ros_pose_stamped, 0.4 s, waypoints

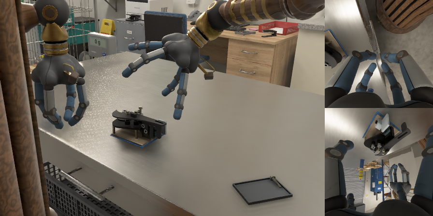R 568 -189 170, -9 70 -71, -76 41 51, 186, tips 0 -102 179, 146 0 157, 0 103 179, -145 0 158. L 404 15 108, 0 0 -100, -100 3 0, 29, tips 0 24 179, 24 0 179, 0 -24 179, -23 1 179. Base. Camera -404 -375 488, 92 14 -37, 15 -99 1
right_pose: {position: {x: 0.5681, y: -0.1888, z: 0.1698}, orientation: {x: -0.403, y: 0.831, z: 0.364, w: 0.122}}
right_gripper: {position: 0.1862}
right_thumb: {thumb_x: 0.0000, thumb_y: -0.1024, thumb_z: 0.1792}
right_index: {index_x: 0.1462, index_y: 0.0000, index_z: 0.1572}
right_middle: {middle_x: -0.0003, middle_y: 0.1035, middle_z: 0.1793}
right_ring: {ring_x: -0.1455, ring_y: 0.0002, ring_z: 0.1576}
left_pose: {position: {x: 0.4042, y: 0.0153, z: 0.1081}, orientation: {x: 0.697, y: -0.717, z: -0.002, w: 0.000}}
left_gripper: {position: 0.0286}
left_thumb: {thumb_x: 0.0000, thumb_y: 0.0241, thumb_z: 0.1791}
left_index: {index_x: 0.0239, index_y: 0.0004, index_z: 0.1786}
left_middle: {middle_x: 0.0000, middle_y: -0.0241, middle_z: 0.1789}
left_ring: {ring_x: -0.0234, ring_y: 0.0005, ring_z: 0.1790}
base: {forward: 0.0000, left: 0.0000, turn_left: 0.000}

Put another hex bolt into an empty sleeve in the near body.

right_pose: {position: {x: 0.5679, y: -0.1833, z: 0.1635}, orientation: {x: -0.298, y: 0.903, z: 0.294, w: 0.098}}
right_gripper: {position: 0.1577}
right_thumb: {thumb_x: 0.0000, thumb_y: -0.0903, thumb_z: 0.1793}
right_index: {index_x: 0.1464, index_y: 0.0000, index_z: 0.1570}
right_middle: {middle_x: -0.0003, middle_y: 0.0844, middle_z: 0.1793}
right_ring: {ring_x: -0.1457, ring_y: 0.0002, ring_z: 0.1573}
left_pose: {position: {x: 0.4043, y: 0.0155, z: 0.1081}, orientation: {x: 0.697, y: -0.717, z: -0.001, w: 0.000}}
left_gripper: {position: 0.0283}
left_thumb: {thumb_x: 0.0000, thumb_y: 0.0240, thumb_z: 0.1792}
left_index: {index_x: 0.0243, index_y: 0.0003, index_z: 0.1788}
left_middle: {middle_x: 0.0000, middle_y: -0.0239, middle_z: 0.1792}
left_ring: {ring_x: -0.0238, ring_y: 0.0004, ring_z: 0.1792}
